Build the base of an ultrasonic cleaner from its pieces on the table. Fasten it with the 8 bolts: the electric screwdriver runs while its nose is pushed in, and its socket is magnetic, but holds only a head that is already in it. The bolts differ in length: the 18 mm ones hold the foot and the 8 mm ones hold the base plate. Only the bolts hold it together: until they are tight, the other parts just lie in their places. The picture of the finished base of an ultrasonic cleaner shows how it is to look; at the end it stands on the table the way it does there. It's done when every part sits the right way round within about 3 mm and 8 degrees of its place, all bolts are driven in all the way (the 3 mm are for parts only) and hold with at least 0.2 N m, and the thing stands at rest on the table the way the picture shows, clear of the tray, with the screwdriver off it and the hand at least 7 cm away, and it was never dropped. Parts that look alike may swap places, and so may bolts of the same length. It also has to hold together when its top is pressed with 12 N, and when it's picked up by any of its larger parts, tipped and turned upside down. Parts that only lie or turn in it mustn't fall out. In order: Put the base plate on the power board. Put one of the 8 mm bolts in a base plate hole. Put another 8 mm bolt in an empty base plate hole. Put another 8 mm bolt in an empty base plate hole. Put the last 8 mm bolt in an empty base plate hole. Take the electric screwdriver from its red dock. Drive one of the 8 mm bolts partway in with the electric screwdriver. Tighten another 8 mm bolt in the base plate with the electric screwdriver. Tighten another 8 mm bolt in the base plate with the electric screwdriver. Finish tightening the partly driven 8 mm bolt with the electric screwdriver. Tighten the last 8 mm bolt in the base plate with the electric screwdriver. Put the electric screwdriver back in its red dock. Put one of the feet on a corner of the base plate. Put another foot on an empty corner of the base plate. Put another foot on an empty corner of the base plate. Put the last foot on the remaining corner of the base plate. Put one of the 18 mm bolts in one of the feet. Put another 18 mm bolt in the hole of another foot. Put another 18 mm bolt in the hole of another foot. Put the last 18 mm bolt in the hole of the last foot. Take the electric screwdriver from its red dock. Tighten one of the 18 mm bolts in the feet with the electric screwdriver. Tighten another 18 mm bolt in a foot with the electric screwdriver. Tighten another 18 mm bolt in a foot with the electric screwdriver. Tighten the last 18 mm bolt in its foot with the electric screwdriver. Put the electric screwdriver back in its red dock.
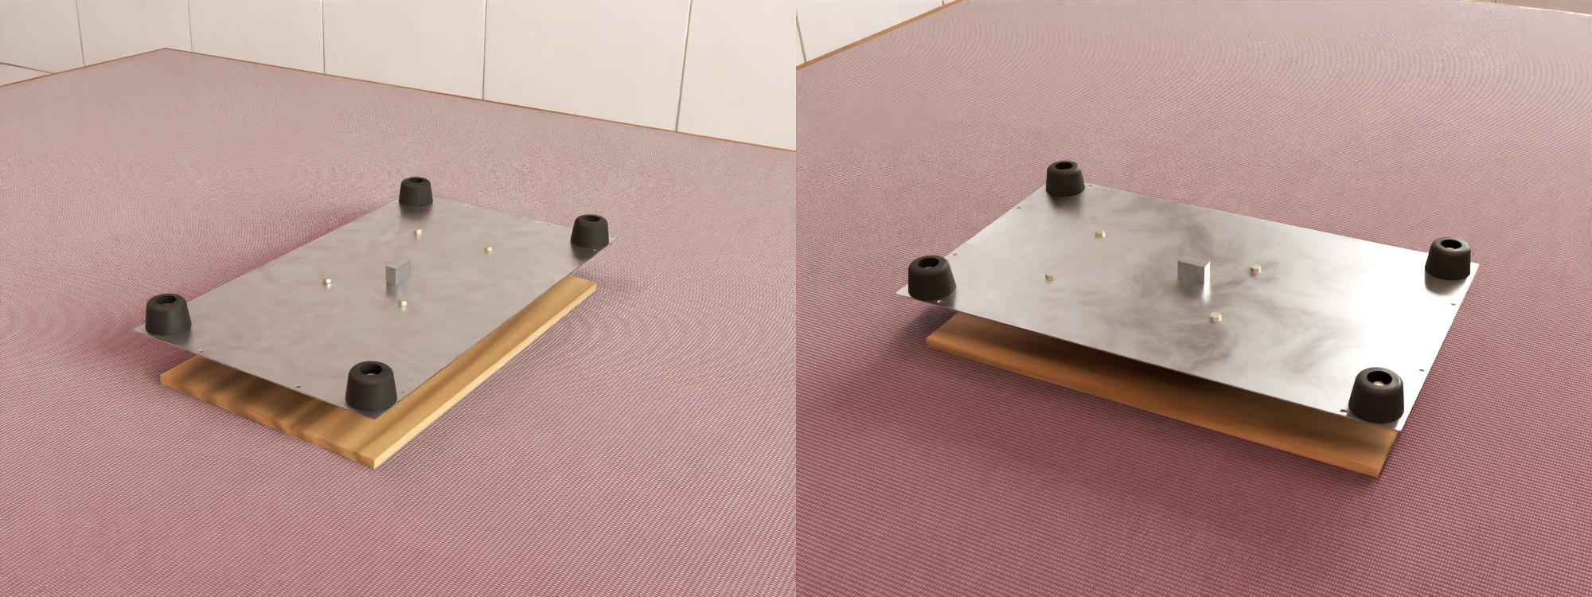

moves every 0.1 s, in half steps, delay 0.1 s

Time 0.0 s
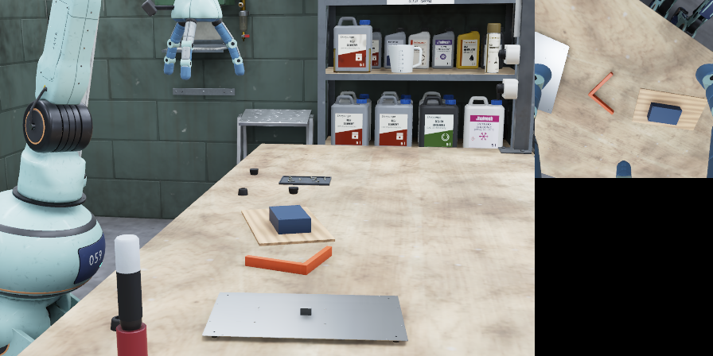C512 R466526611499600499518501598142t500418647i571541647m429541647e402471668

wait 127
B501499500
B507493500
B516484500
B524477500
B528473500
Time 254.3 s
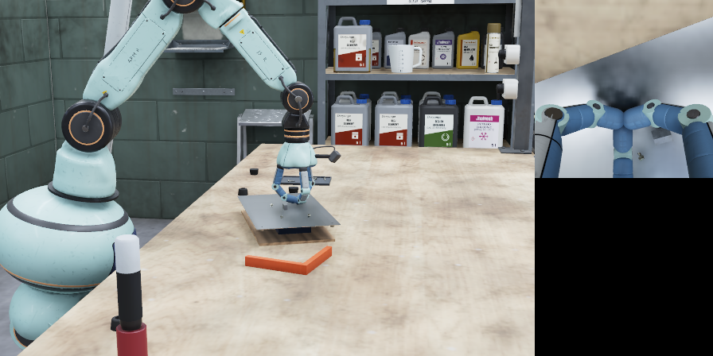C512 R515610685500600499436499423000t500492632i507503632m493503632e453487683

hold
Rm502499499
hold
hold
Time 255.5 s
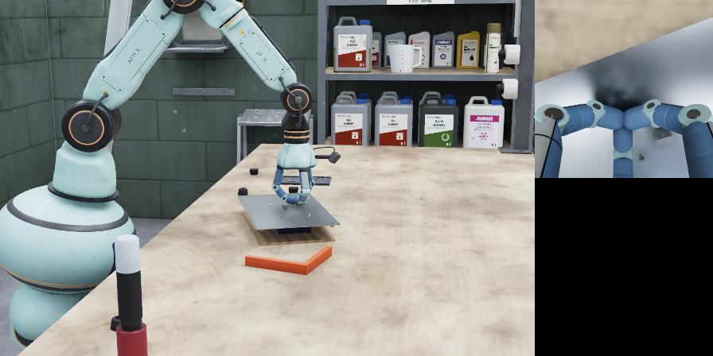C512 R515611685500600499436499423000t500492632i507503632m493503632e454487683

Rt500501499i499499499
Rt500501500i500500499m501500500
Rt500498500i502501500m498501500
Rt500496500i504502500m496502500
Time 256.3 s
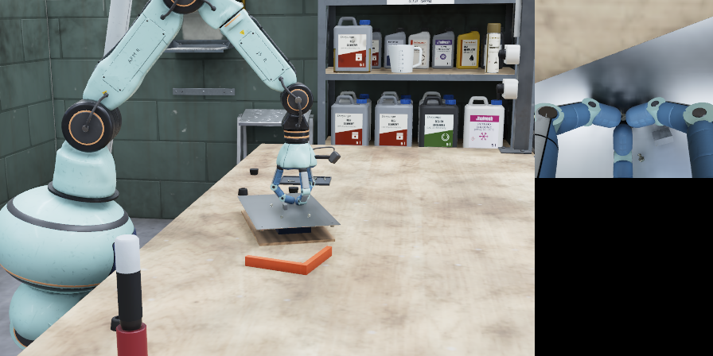C512 R515611685500600499436499423009t500487632i511506632m489506633e454487683

hold
Rm500501500
R500498500i500501500
R500496500
R500488500
R498476500
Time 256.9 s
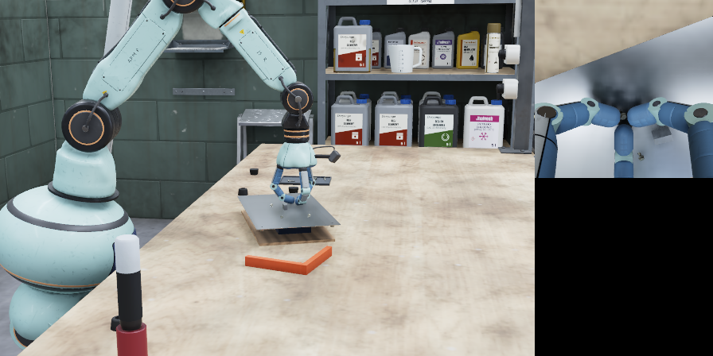C512 R515610685500600499436499423009t500487632i511506632m489506632e453486683

R498464502
R500456502
R502456500
R502466500
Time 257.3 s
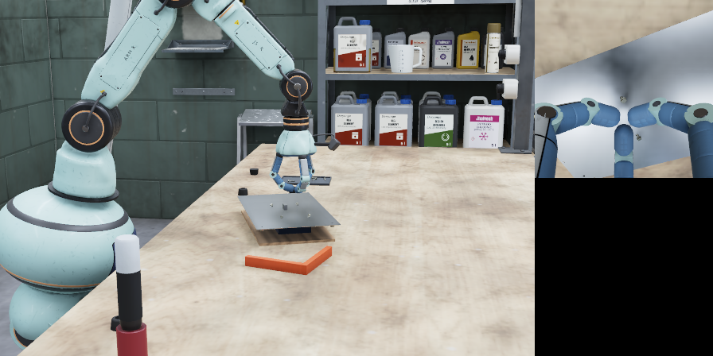C512 R515601685500600499436499423009t500487632i511506632m489506632e448483683

R502480500
R500490500
hold
hold
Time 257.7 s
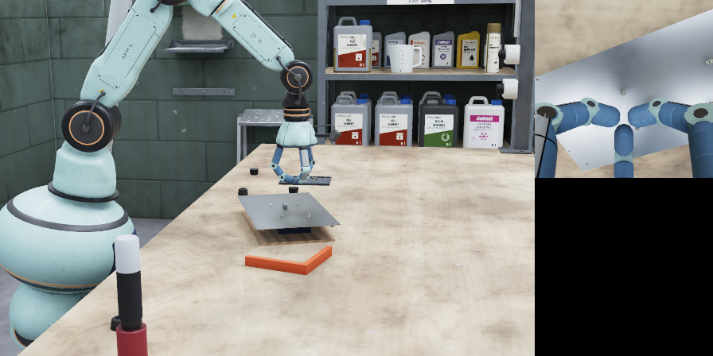C512 R515598685500600499436499423009t500487632i511506632m489506632e446482684

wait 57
Rt500495504i504502504m496502504
Rt500478514i519511514m481511514
Rt500453517i541524517m459524517
Rt500442510i552530510m448530510
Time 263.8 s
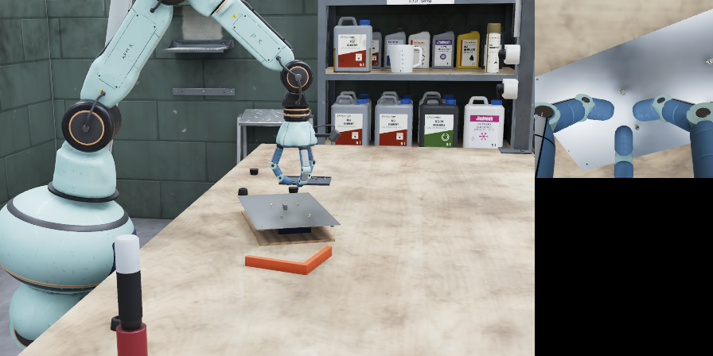C512 R515598685500600499436499423070t500455649i537521649m463521649e447482683

Rt500454501
Rt500473496i525514496m475514496
Rm489506497
hold
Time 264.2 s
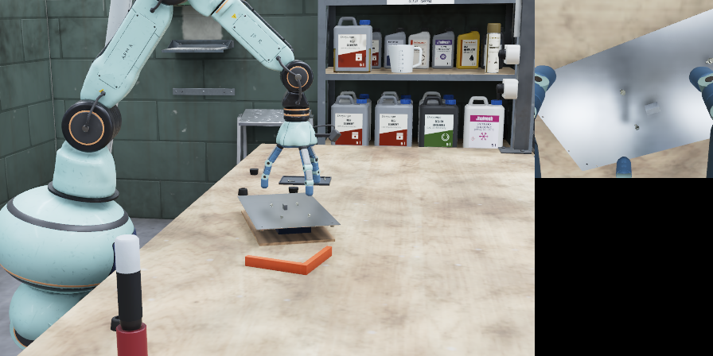C512 R515598685500600499436499423142t500419647i569540647m431540647e447482683

Rt500499500
hold
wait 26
B500498500
B500494500
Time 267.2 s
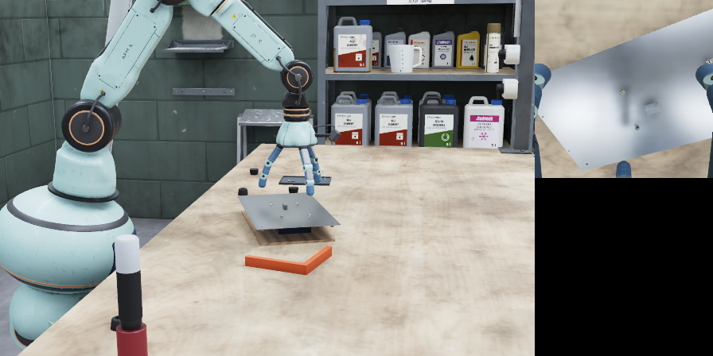C512 R515598685500600499436499423142t500418647i571541647m429541647e447482683

B500489500
B500485500
B500481500
B500476500
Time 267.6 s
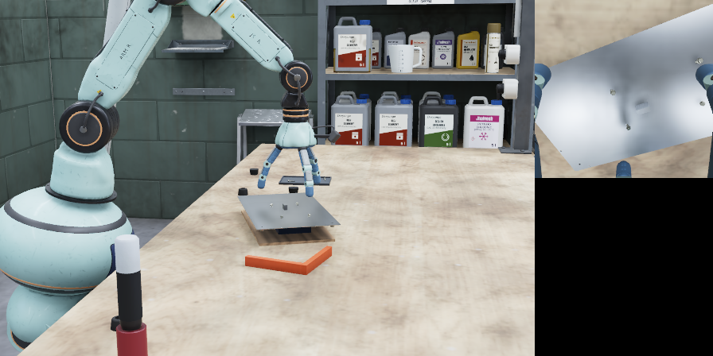C512 R514598679500600499436499423142t500418647i571541647m429541647e445482677

B500472500
B500470500
B500467500
B500466500
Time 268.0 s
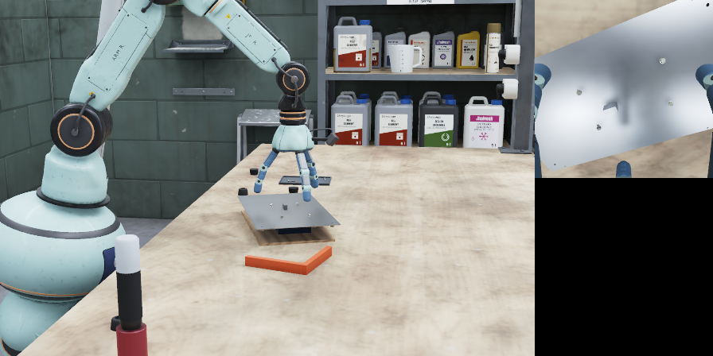C512 R512598668500600499436499423142t500418647i571541647m429541647e443482664

B500464500
B500463500
B500462500
B500463500
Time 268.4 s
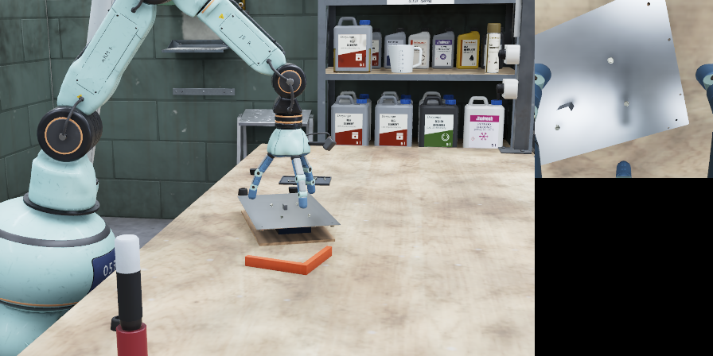C512 R509598652500600499436499423142t500418647i571541647m429541647e440482648

B500465500
B500466500
B500468500
B501472500
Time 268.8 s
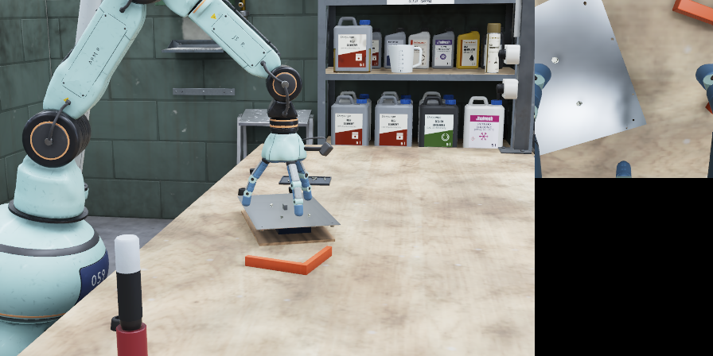C512 R506598637500600499436499423142t500418647i571541647m429541647e437482634

B501475500
B500479500
B500483501
B500488501
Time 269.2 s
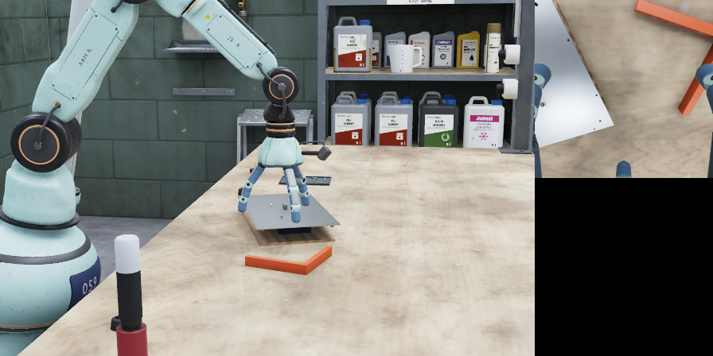C512 R505598627500600499436499423142t500418647i571541647m429541647e436482624

B500492500
hold
hold
hold
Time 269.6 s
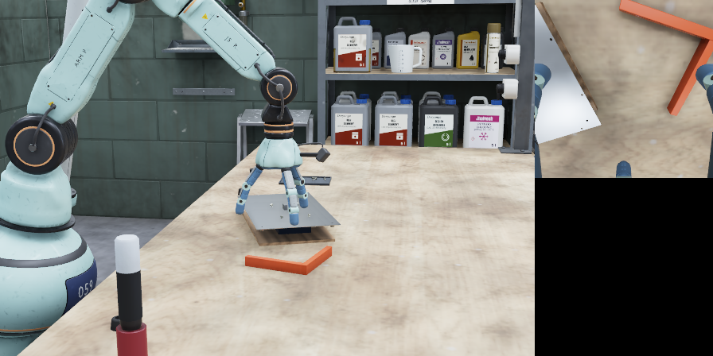C512 R504598624500600499436499423142t500418647i571541647m429541647e435482622

hold
hold
hold
hold
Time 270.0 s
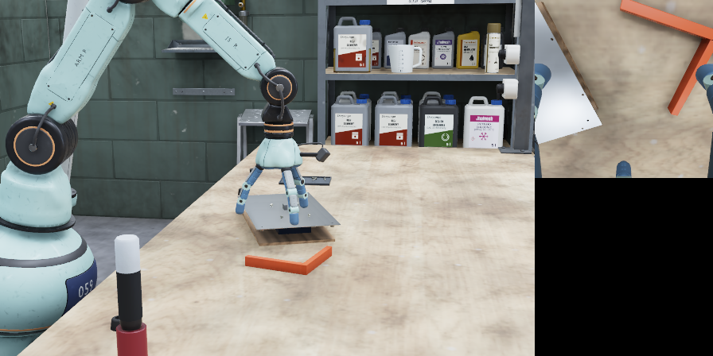C512 R504598624500600499436499423142t500418647i571541647m429541647e436482623

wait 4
Rt500503500i498499500m502499500
R498498492500498500500t500512500i489494500m510494500
R495494482500496500500t500512500m510494500
R488488464500494500500t500510500i490494500m509495500
R482484447500490500500t500507500i491495500m509495500
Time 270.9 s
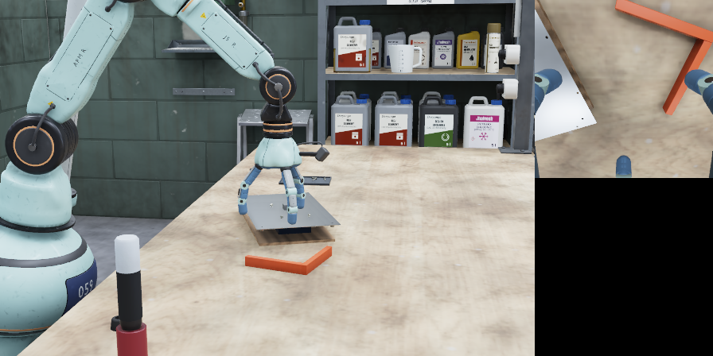C512 R503597620500600499438499422123t500430647i560534647m439535647e434481621

R477478431500484500500t500506500i490494500m509495500
R472472421500482500500t500505500i490494500m509495500
R470468413500482500500t500506500i490494500m509495500
R472470409498482502500t500507500i490494500m509495500
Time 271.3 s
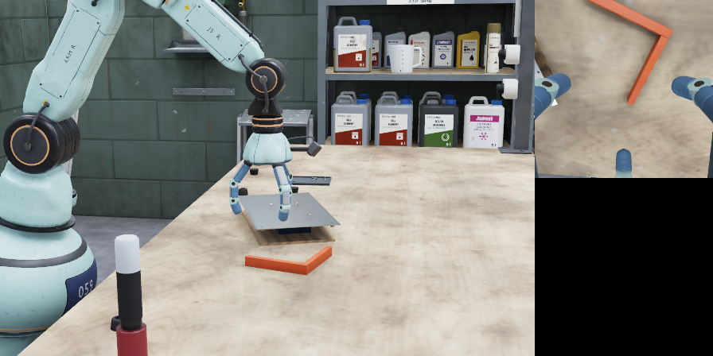C512 R497591603500600500448500414102t500437647i548528647m450529647e427478617

R474472407498482502500t500508500i490494500m510495500
R472472409498482500500t500508500i490494500m510495500
R470472411500482500500t500508500i495497500m510494500
R470470413498480502500t500508500i495498500m504497500
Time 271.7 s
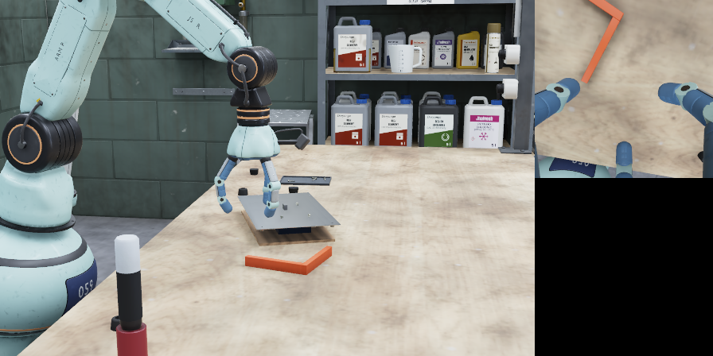C512 R491585584500600500461500408078t500447647i537521647m461523647e423476613

R472470411498480502500t500508500i496498500m504497500
R472468409498482500500t500511500m503498500
R472470409498482500500t500505499i492495498m509495498
R472472409500482502500t500515496i479488493m522487493
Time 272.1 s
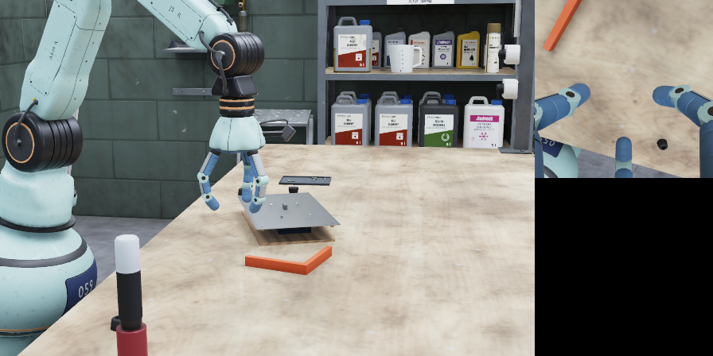C512 R484578564500600499474499403063t500458647i533519647m466519647e421476609

R472474409500482502500t500501500i501500500m500500499
R470474409498482500500t500501501m494503502
R468472409498482500500m489507503
R470472413498482500500
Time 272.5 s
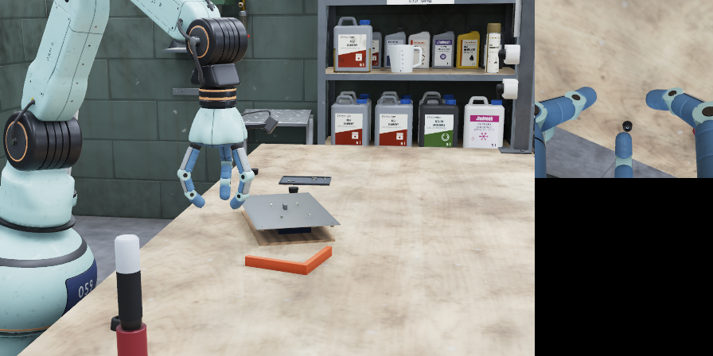C512 R476571541500600500490500401060t500461647i533519646m467519647e422478603

R472470413498482500500
R470468411498480502500
R470470413500480502500
R472472411500482500500
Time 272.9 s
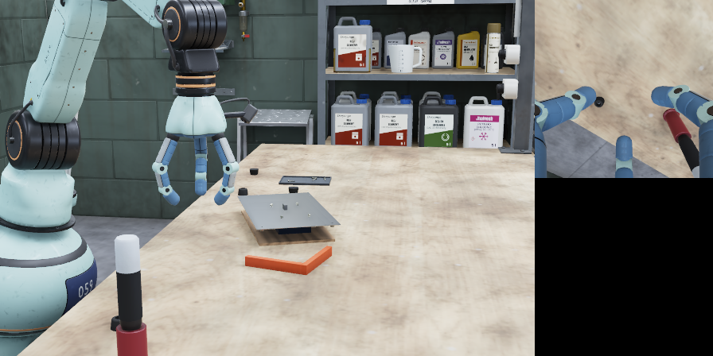C512 R471565525499600500503500400062t500461647i534519647m466520647e423482593

R472476409498482500500
R472482407498482500500
R472488407498482500500
R472492407500480500500
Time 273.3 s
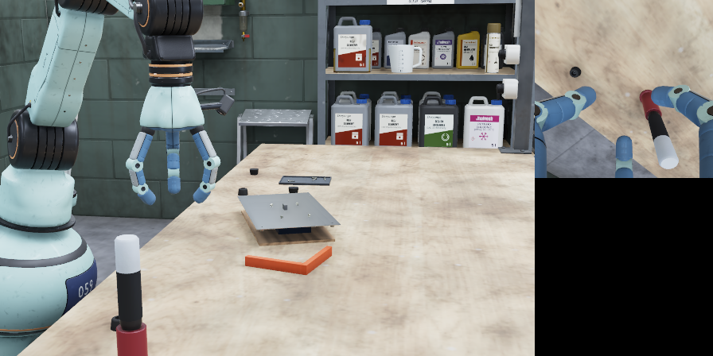C512 R464561504499600500516500401062t500461647i534519647m466520647e424489580

R472498411500480500500
R472504413498482500500
R477512423498486500500
R481520439498488500500
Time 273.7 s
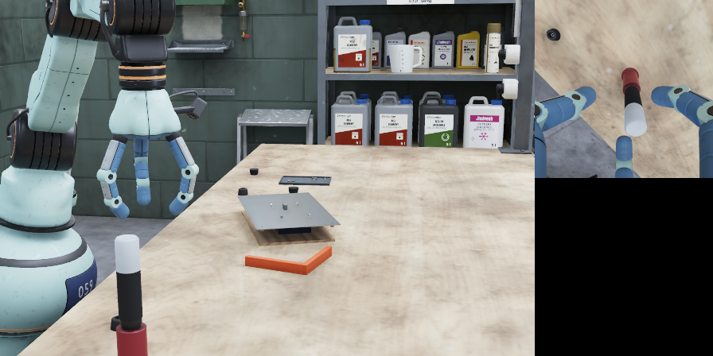C512 R458561486499600500529501404062t500461647i534519647m466520647e423501565

R488520458498492500500
R493516480
R498510494500498500500
hold
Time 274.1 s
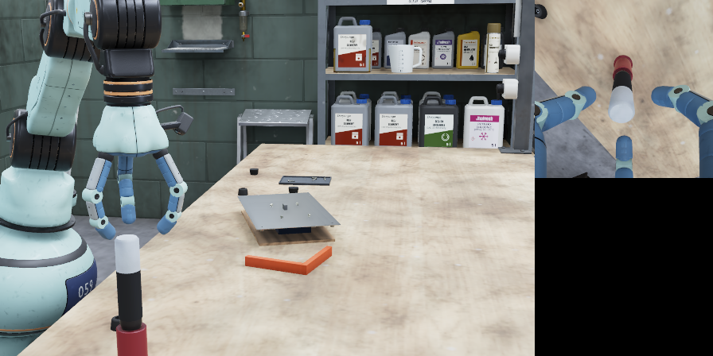C512 R456565480499600500533500406062t500461647i534519647m466520647e423506560

hold
R500500500
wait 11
R500502500
R498508498
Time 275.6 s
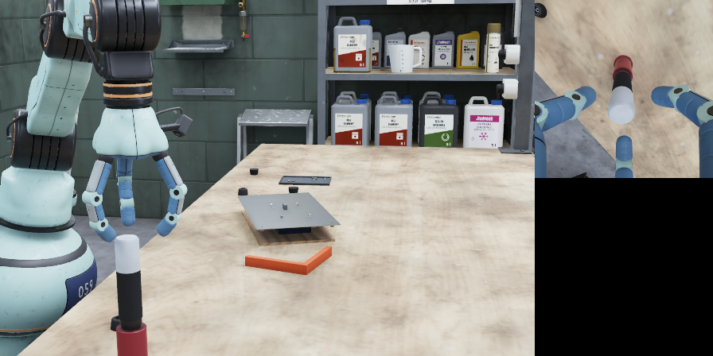C512 R456565480499600500534500406062t500461647i534519647m466520647e423506560

R496516498498500500500
R492530498
R492542498498500502500
R494554496
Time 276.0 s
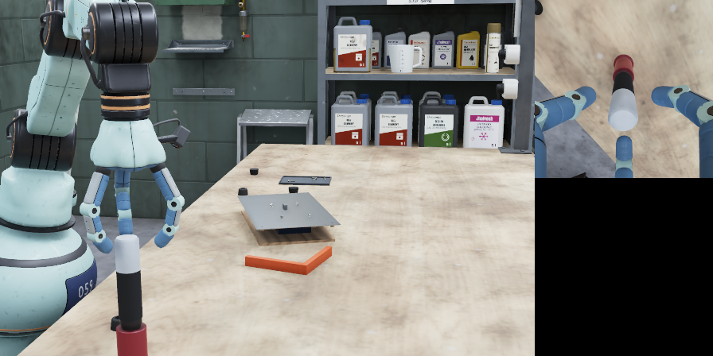C512 R455571480498600499534500406062t500461647i534519647m466520647e423505560

R496562496498500500500
R498564496
R500560498
R502548498
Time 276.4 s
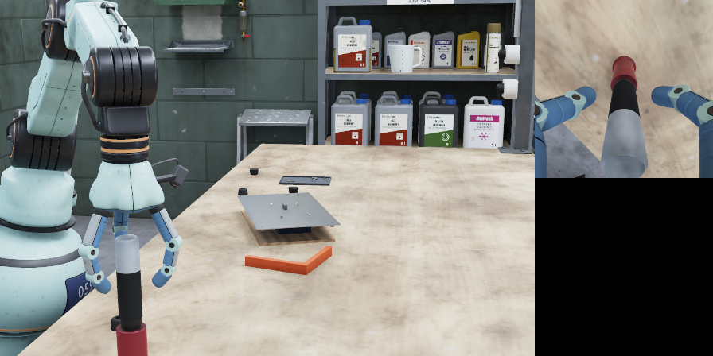C512 R454584479498600498534499406062t500461647i534519647m466520647e424507559

R500538500
R500524500
R500514500
R500508500
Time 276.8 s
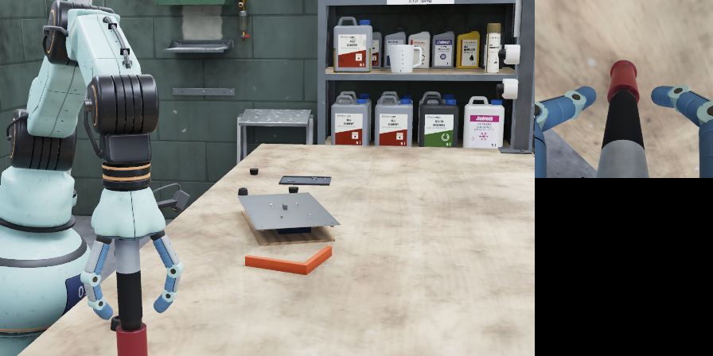C512 R455590479498600498534499406062t500461647i534519647m466520647e424508558

hold
hold
hold
R500500500
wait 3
R500502500
hold
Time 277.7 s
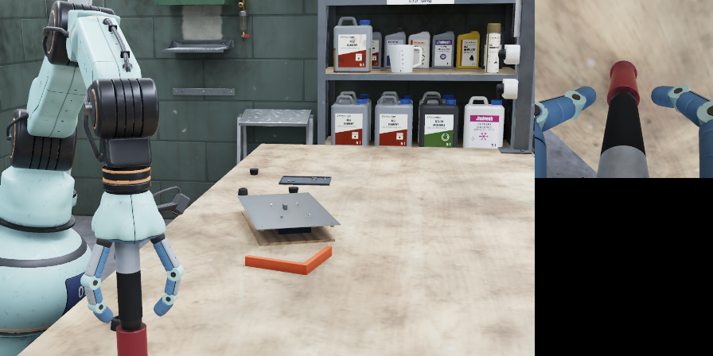C512 R455591479498600498534499406062t500461647i534519647m466520647e424508558

R500502500
hold
hold
hold
hold
hold
R500502500
R500504500
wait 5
Rt500506500i496498500m504497500
hold
Rt500506500i496498500m504497500
